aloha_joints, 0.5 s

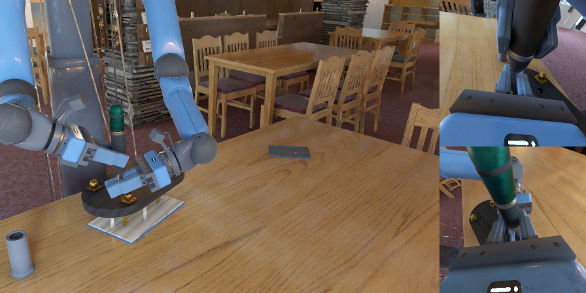R joints 12 13 90 64 -101 102, 528 -108 216, 10 88 -46, 99 -14 -4, 30. L joints -16 30 44 73 -82 78, 522 -125 140, -20 -93 -30, -98 20 4, 14. Torso joints 724. Base. Camera 1291 -403 573, -74 55 -38, 58 81 3
[-0.271, 0.516, 0.773, 1.279, -1.438, 1.355, 0.15, 0.208, 0.225, 1.577, 1.119, -1.755, 1.781, 0.32, 0.724, 0.000, 0.000, 0.000]

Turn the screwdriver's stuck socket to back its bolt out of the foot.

[-0.271, 0.470, 0.836, 1.309, -1.397, 1.364, 0.00, 0.189, 0.208, 1.619, 1.086, -1.741, 1.786, 0.00, 0.724, 0.000, 0.000, 0.000]
